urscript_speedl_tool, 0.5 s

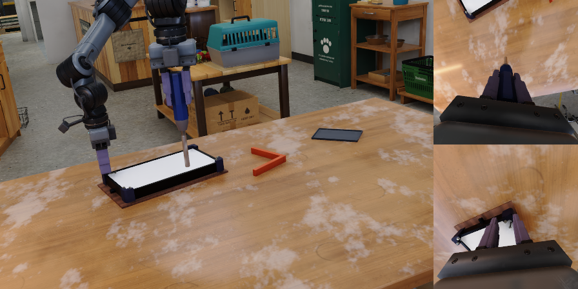R -368 521 1310, 1 100 -1, -31 1 95, 32. L -109 277 1058, 0 100 -1, 100 0 -4, 30. Base. Camera 583, -3 35 94, 100 10 0

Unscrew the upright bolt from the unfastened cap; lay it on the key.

speedl(in_tool([-0.003, -0.005, -0.014, -0.05, 0.14, 0.29]), a=5) # right
rq_move(175) # right
speedl(in_tool([0.000, 0.000, 0.000, 0.00, 0.00, 0.00]), a=5) # left
rq_move(255) # left
set_base([0.000, 0.000, 0.000])
